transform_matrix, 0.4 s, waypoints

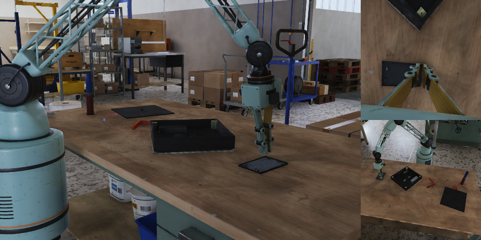R 182 -836 47, 12 -12 -99, 73 -66 17, 9. Base. Camera -1076 -731 419, 96 15 -22, 16 -99 0
matrix: 0.668 0.734 0.124 0.182 0.744 -0.657 -0.117 -0.836 -0.004 0.171 -0.985 0.047; gripper: 0.009
base: 0.000 0.000 0.000

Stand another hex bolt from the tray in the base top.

matrix: 0.658 0.743 0.125 0.162 0.753 -0.648 -0.115 -0.859 -0.004 0.170 -0.985 0.030; gripper: 0.010
